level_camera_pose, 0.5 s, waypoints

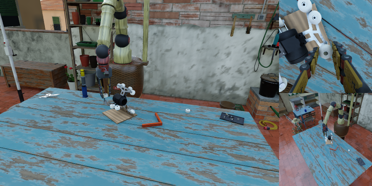R -215 497 1092, 0 100 1, -92 0 -40, 32. Base. Camera 664, 1 41 91, 100 -2 0
R446624523500600501408500460032 B500500500

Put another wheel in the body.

R446628523500600501408500460028
